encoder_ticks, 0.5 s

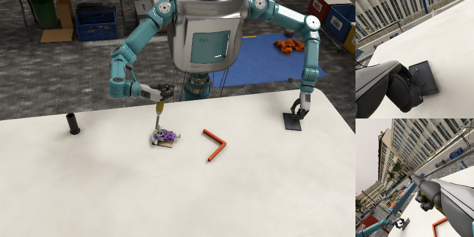R joints 62 49 -31 63 139 -77 12, 566 -278 1101, -34 94 -6, 94 34 -1, 0, tips 68 94 80, 22 44 74, 4 38 65. L joints 56 71 -74 93 74 -27 29, 513 374 770, -4 -29 -96, -100 1 4, 4, tips 18 -33 106, 18 -61 108, 6 -44 74. Torso joints 261. Base. Camera 1457 -476 1876, -67 16 -72, 20 98 4
2759,2607,1697,2759,3630,1171,2185,0,68,94,80,22,44,74,4,38,65,2685,2858,1204,3100,2888,1744,2378,4,18,-33,106,18,-61,108,6,-44,74,261,0,0,2048

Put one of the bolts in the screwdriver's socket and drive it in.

2760,2608,1697,2761,3628,1171,2185,0,64,96,80,22,45,69,5,40,60,2683,2837,1200,3086,2935,1751,2299,5,18,-34,106,18,-62,108,6,-44,74,261,0,0,2048
